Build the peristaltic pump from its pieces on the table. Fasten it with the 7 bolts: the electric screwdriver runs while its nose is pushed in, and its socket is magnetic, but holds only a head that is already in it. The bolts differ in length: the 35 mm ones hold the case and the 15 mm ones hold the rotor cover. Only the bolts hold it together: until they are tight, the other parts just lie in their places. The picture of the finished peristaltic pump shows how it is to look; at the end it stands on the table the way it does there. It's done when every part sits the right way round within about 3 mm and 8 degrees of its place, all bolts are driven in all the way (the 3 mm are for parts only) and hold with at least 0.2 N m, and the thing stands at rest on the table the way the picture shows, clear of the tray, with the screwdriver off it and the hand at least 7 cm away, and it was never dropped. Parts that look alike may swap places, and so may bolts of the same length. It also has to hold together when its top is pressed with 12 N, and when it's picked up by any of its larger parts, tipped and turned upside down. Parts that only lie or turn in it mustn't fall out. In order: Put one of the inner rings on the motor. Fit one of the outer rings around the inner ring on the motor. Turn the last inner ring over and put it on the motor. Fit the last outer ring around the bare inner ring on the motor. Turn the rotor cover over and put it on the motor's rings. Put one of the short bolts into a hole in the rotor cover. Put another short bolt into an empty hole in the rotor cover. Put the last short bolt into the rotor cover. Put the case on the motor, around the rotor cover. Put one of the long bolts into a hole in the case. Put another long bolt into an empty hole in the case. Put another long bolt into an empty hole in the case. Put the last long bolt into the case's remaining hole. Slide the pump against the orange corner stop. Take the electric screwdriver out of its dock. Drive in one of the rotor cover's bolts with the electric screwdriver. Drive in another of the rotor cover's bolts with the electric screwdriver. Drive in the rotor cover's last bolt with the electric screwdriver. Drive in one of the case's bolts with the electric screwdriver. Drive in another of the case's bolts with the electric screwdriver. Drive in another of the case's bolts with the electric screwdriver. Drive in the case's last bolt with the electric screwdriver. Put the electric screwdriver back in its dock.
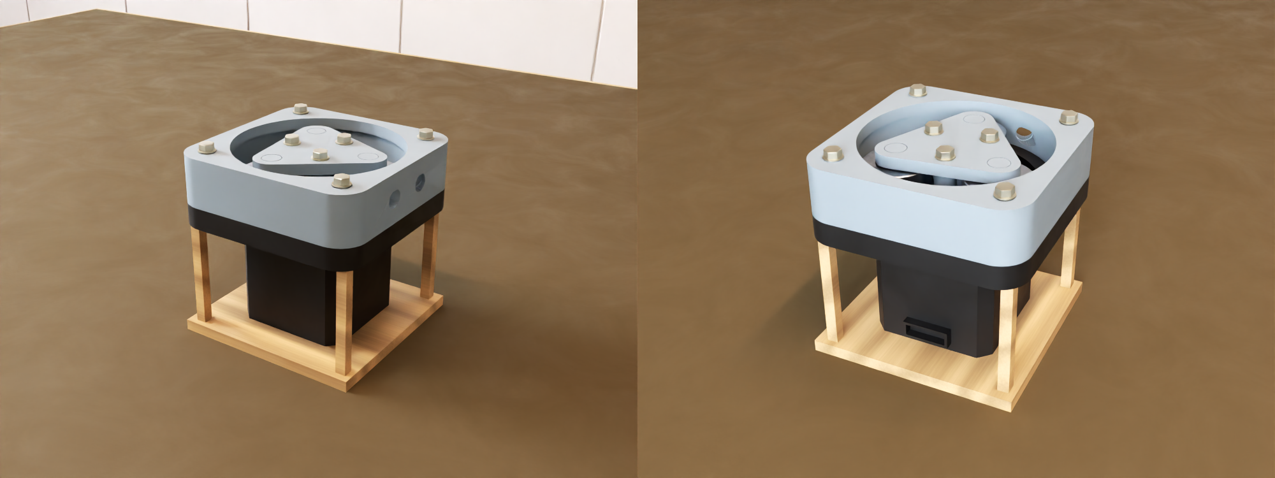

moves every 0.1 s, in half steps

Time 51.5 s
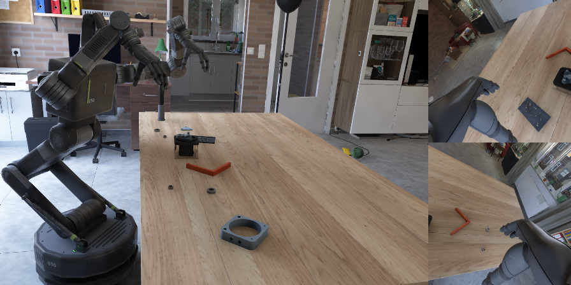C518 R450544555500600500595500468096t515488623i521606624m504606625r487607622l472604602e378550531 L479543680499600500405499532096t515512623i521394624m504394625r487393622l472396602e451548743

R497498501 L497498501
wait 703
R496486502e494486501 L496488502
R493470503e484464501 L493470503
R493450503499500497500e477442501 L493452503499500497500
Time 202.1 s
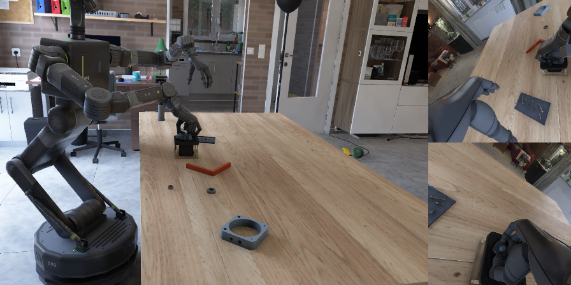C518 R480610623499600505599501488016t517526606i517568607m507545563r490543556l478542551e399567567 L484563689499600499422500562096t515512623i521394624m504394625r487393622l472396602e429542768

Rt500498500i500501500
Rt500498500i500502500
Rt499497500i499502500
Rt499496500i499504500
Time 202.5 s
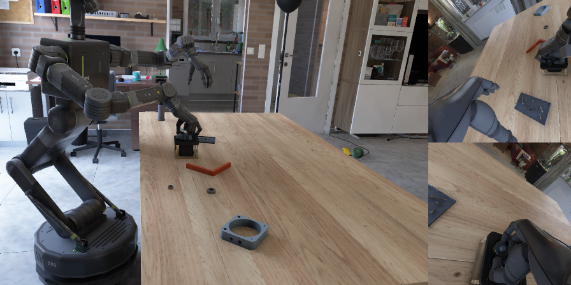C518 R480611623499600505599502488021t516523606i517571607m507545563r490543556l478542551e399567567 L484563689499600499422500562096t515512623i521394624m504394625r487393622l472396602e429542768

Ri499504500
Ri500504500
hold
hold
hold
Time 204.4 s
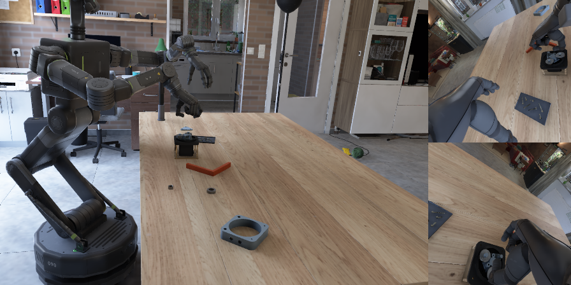C518 R479590623499600504599501488024t516520606i516574607m507543574r490541566l478539559e402558566 L484563689499600499422500562096t515512623i521394624m504394625r487393622l472396602e429543768

hold
hold
Rl501500501
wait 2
Rt501499501i500501502
Rt501495509i498508511
Rt502485516i498519517
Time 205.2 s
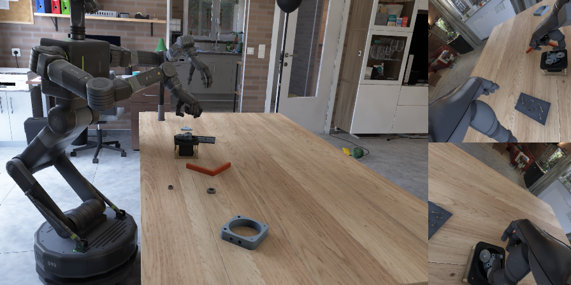C518 R480590623499600504599502488027t517518609i516576612m507543574r490541566l479539560e402557566 L484563689499600499422500562096t515512623i521394624m504394625r487393622l472396602e429543768

Rt500475515i499525513
Rt499476508i501518505
Rt499484501i501511499
Rt498493499
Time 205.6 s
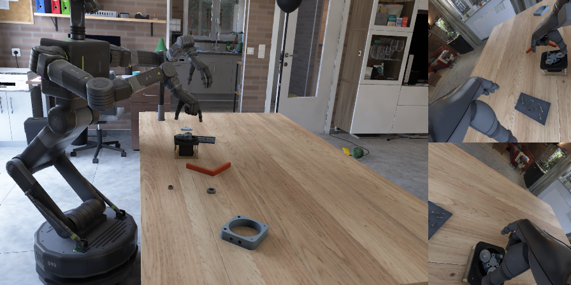C518 R480590623499600504599502488065t517492624i515601625m507543574r490541566l479539560e402557566 L484563689499600499422500562096t515512623i521394624m504394625r487393622l472396602e429543768

Ri500503499
Rt499498499
Rt500499500
R497498498t500506501i500493502
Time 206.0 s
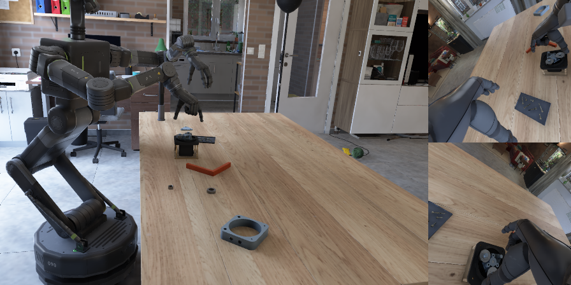C518 R480590623499600504599502488071t515488623i515605623m507543574r490541566l479539560e402557566 L484563689499600499422500562096t515512623i521394624m504394625r487393622l472396602e429543768

R497500491t500512501i500485502
R496502481500502500500t500516501i500483501
R496506463t500513500i500487500
R495508448500504500500t500513500i500488500
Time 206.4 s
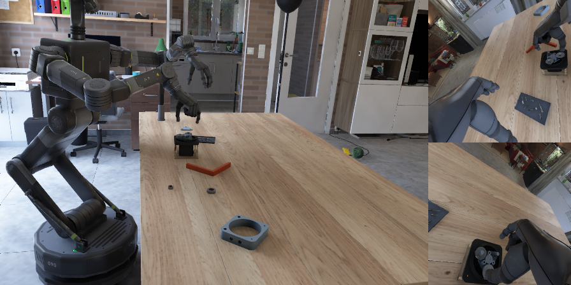C518 R479590619499600504599502487047t515504624i515587625m507543574r490541566l479539560e401558563 L484563689499600499422500562096t515512623i521394624m504394625r487393622l472396602e429543768

R493512429500504500500t500514500i500487500
R493516415498506499500t500513500i500488500
R493518408498506499500t500511500i500489500e461502451
R493520405500506500500t500509500i500496500
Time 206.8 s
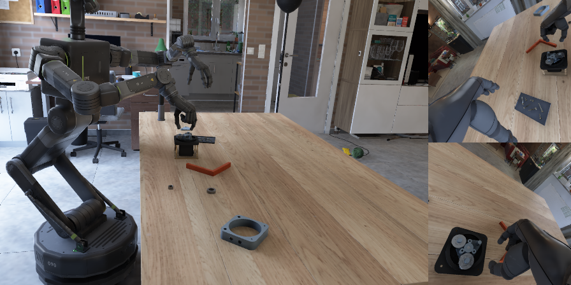C518 R478594600499600504598501483022t515521624i515571625m507543574r490541566l479539560e393559554 L484563689499600499422500562096t515512623i521394624m504394625r487393622l472396602e429542768

R493520401500506500500t500503500i500496500
R495522399498506499500t500503499i500493499m500500499r500500499l500500499
R492522395497506501500t501513497i502483496m500500497r500500497l500500498
R491522397497506501500t502523493i504475492l500500497
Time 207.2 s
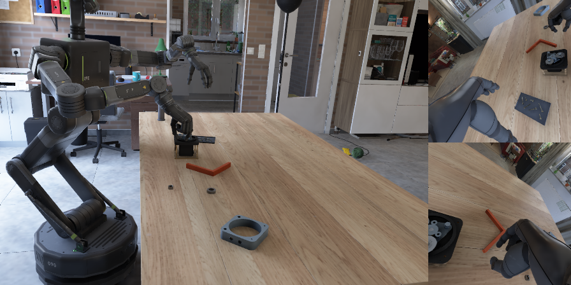C518 R476600579499600503598501479006t516530623i516558623m507543572r490541564l479539558e384561546 L484563689499600499422500562096t515512623i521394624m504394625r487393622l472396602e429542768

R495516399498508499500i503482494m500500497r500500497e462494467
R493514401t499490503i498515504m499500502r500500502l500500502
R493514401500506500500r500500502l500500502
R492516399498506499500m500500502
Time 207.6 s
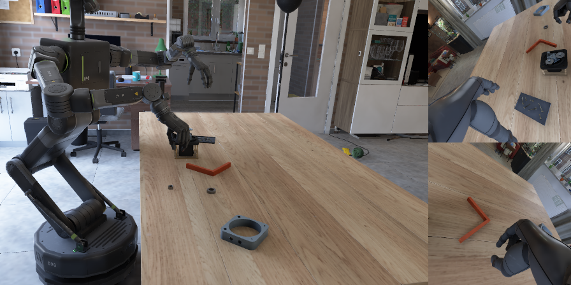C518 R475603558499600502597501474012t515528624i516566625m506543573r490541565l479539559e376560540 L484563689499600499422500562096t515512623i521394624m504394625r487393622l472396602e429543768

R491520401498508499500i499505501m500501501r500500501l500500501
R490522403498508499500
R492524409498506499500m500500501
R494528418498504499500e488498492
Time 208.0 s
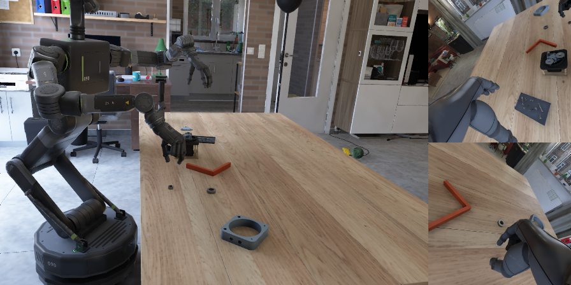C518 R473608539500600501595500470016t515525624i515569626m506543574r490541566l479539560e371560537 L484563689499600499422500562096t515512623i521394624m504394625r487393622l472396602e429543768

R493532432498504499500
R492536445498504499500
R494536467
R496532481
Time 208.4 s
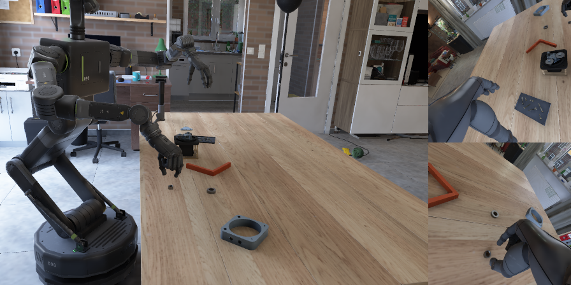C518 R472616529500600501595500468016t515525624i515569626m506543575r490541566l479539560e369561536 L484563689499600499422500562096t515512623i521394624m504394625r487393622l472396602e429543768

R497526493
R497516498
R497508501
hold
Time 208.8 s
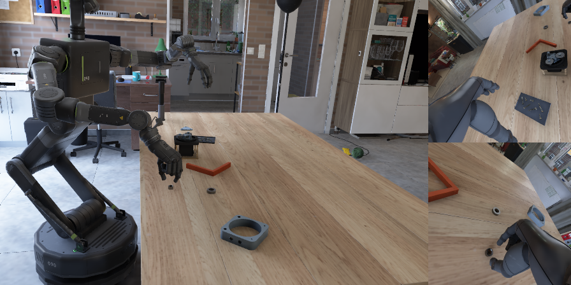C518 R472620528500600501595500468016t515525624i515569626m506543575r490541566l479539560e369563537 L484563689499600499422500562096t515512623i521394624m504394625r487393622l472396602e429543768

hold
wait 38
R499500502
R501502503
R501506503
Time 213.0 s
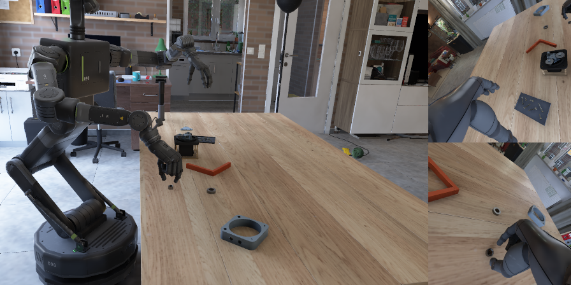C518 R472620528500600500595500468016t515525624i515569626m506543575r490541566l479539560e370563537 L484563689499600499422500562096t515512623i521394624m504394625r487393622l472396602e429543768

R501508503
R499510504
R499508504500502500500
R501508503
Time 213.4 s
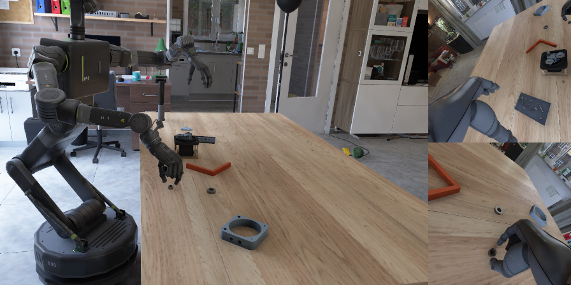C518 R472622529500600500595500467016t515525624i515569626m506543575r490541566l479539560e370564538 L484563689499600499422500562096t515512623i521394624m504394625r487393622l472396602e429543768

R501508503
R499510502
R498508499
R498506499
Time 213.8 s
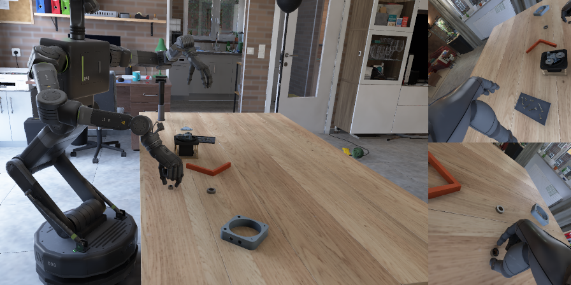C518 R472625529500600500594500467016t515525624i515569626m506543575r490541566l479539560e371565539 L484563689499600499422500562096t515512623i521394624m504394625r487393622l472396602e429543768

R500506500
R499504502
R497504501
R497502501
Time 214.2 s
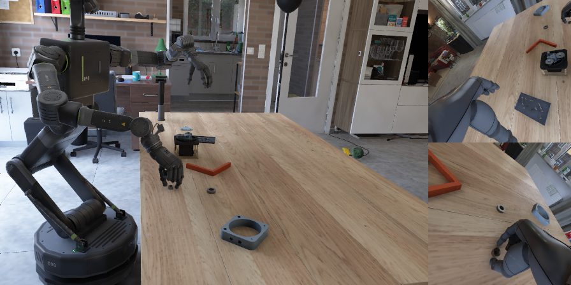C518 R472626529500600501594500467016t515525624i515569626m506543575r490541566l479539560e371566539 L484563689499600499422500562096t515512623i521394624m504394625r487393622l472396602e429543768

R498502499
R500502500
R499502502
R498498499
R497498501
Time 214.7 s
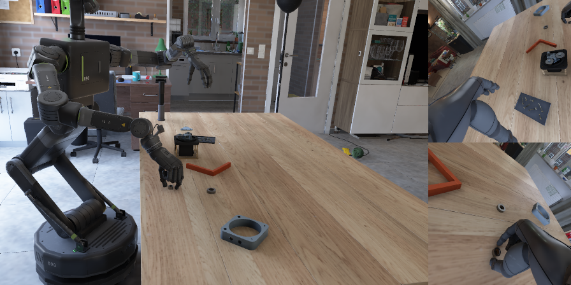C518 R472626529500600501594500467016t515525624i515568626m506543575r490541566l479539560e371566539 L484563689499600499422500562096t515512623i521394624m504394625r487393622l472396602e429543768

hold
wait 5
Rt500505500i500494500
hold
Rt500505500i500494500
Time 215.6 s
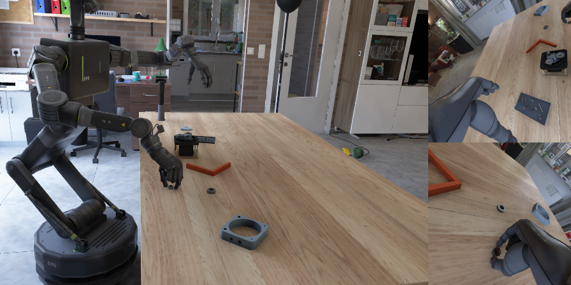C518 R472626529500600500594500467011t515528624i515565626m506543575r490541566l479539560e371566539 L484563689499600499422500562096t515512623i521394624m504394625r487393622l472396602e429543768

Rt500505500i501493500
Rt500504500
Rt500505500
Rt500504499i500494498m500500499l500500499
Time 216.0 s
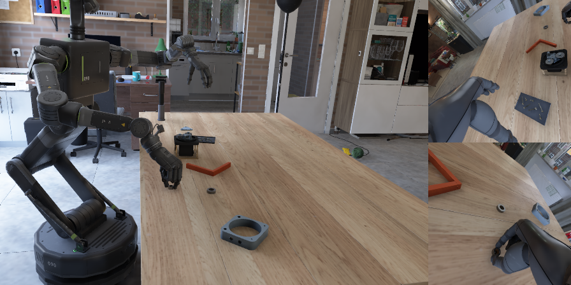C518 R472626529500600500594500467006t515532625i516562627m506543575r490541566l479539560e371566539 L484563689499600499422500562096t515512623i521394624m504394625r487393622l472396602e429543768

Rt501505498i501492497m500500497r500500497l500500497
Rt500504498i501493498
Rt501505498m500500497r500500497l501500497
Rt501506498m500500497r500500497l501501498
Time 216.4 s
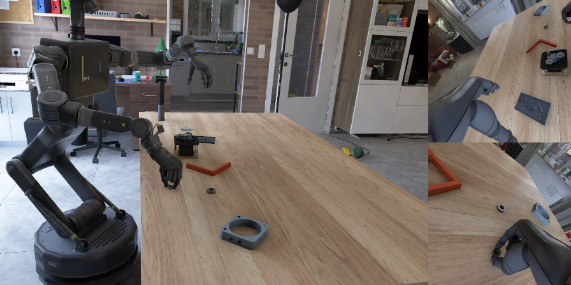C518 R472626529500600500594500467006t515531624i516560626m506543572r490541563l479539557e371566539 L484563689499600499422500562096t515512623i521394624m504394625r487393622l472396602e429543768

Rm500500497l500501498
Rt500506499m500500497r500501498l500501498
Rm500500497r499501498
hold
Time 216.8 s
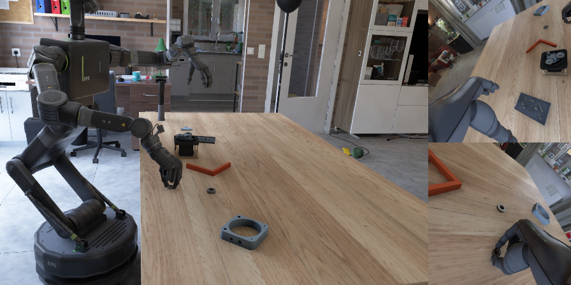C518 R472626529500600500594500467006t515531624i516560626m506544568r490541560l479540554e371566539 L484563689499600499422500562096t515512623i521394624m504394625r487393622l472396602e429543768

hold
hold
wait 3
Rt501506498
hold
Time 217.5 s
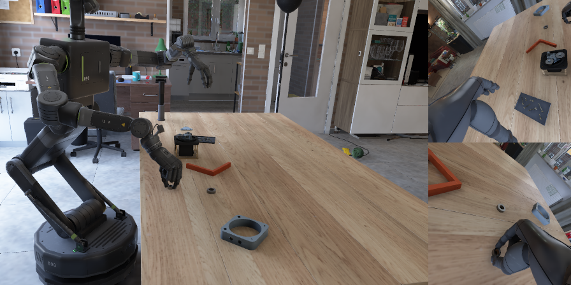C518 R472626529500600500594500467006t515531624i516560626m507544567r490541559l479540554e371566539 L484563689499600499422500562096t515512623i521394624m504394625r487393622l472396602e429543768

hold
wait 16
Lm500501500
Li498500500m500515500r500508501l500501501
Li496500500m500547485r500538496l502520507
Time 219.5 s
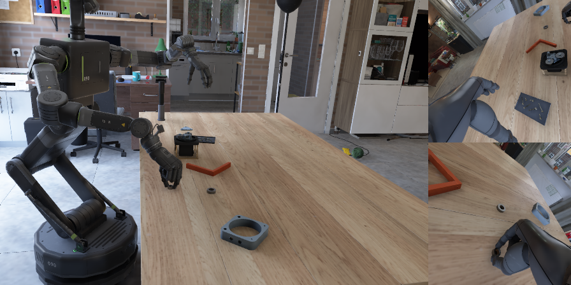C518 R472626529500600500594500467006t515531624i516560626m507544567r490541559l479540554e371566539 L484563689499600499422500562096t515512623i521394624m504398625r487395622l472396602e429543768

Li495500500m501555465r502563471l505552498
Lm502541453r502553450l507562471
Li498500500m502517465r502525452l505540452
Lr501504474l502513464
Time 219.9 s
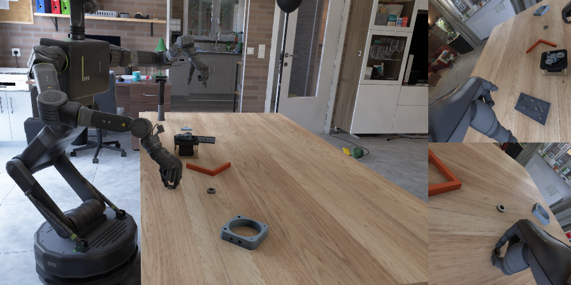C518 R472626529500600500594500467006t515531624i516560626m507544567r490541559l479540554e371566539 L484563689499600499422500562071t515512623i516396624m506456579r489460575l479462577e429543768

Ll500500483
Lr500500498
Rt501505499 Lm500500499r500500498l500499497
hold
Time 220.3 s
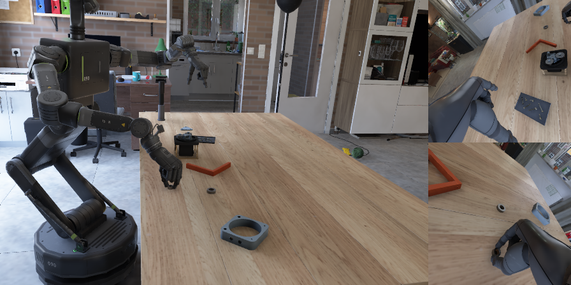C518 R472626529500600500594500467006t515531624i516560626m507544567r490541559l479540554e371566539 L484563689499600499422500562072t515512623i515394624m506457575r490460567l478462561e429543768

Lt500498500i500501500
R500496500t501506499 L498490496498502499500t500493502i500507502
R500494500 L495482489496502499500t500488501i500511501l501500500
R500486500 L494466481493504500500t500485501i500515501
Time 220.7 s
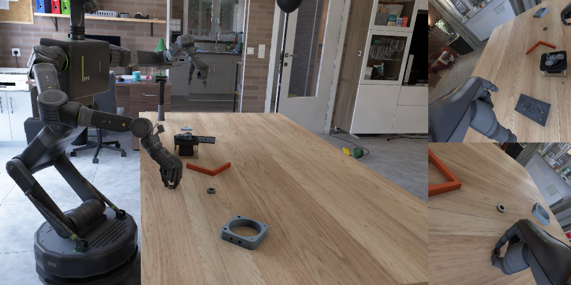C518 R473626529500600501594500467006t516531624i516560626m507544567r490541559l479540554e371566539 L484561688499600498422501563062t515506625i515402625m506457574r490460566l478461560e429542767

R497478501 L494452474488506499500i500512500
R496468502504500501500t500506498 L493434464484508499500t500490500i500512500
R495464507509502501500 L490422454481510499500t500488500i500512500
R495460514516502499500 L489410446477512498500t500488500i500512500
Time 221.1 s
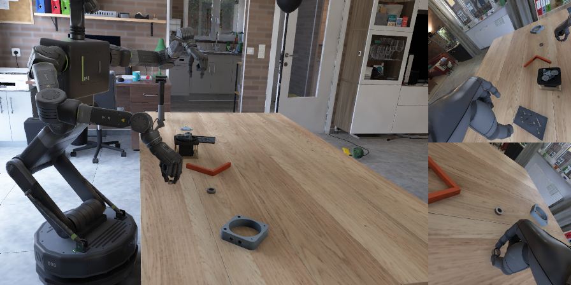C518 R472621530500600503594501467006t516531624i516560626m507544567r490541559l479540554e370564538 L483549680499599487426508567038t515490625i515418626m506457574r490460566l479461560e433540763

R495464521521504498500 L489412442476514500500t500490500i500512500
R495466525528504498500 L491416435474514499500t500491500i500505500
R494470530534504500500 L493428432472514498500t500492500i500505500
R493472531537506499500 L493440429468516497500t500497499i500506499
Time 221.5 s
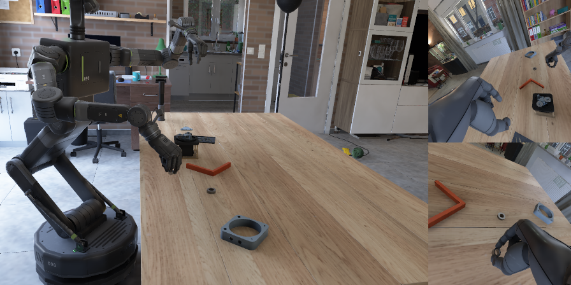C518 R472614536502597522593506465006t515531624i516560626m507544567r490541559l479540554e369563537 L481532666497595470433521571021t515478625i516428626m506457574r490460566l479461560e440538754

R493476531537506499500 L490452430467518499500t501488497i502518496m500500497r500499498l500500498e519508469
R494476533537506499500 L490472427467518499500t502479493i503525492r500500497
R494478533540506498500 L490488423465518498500t502480494m500500497r500500497l501500497
R493478534540506498500 L491512421462518498500t499508503i498486504m500500502r500500502l500500501
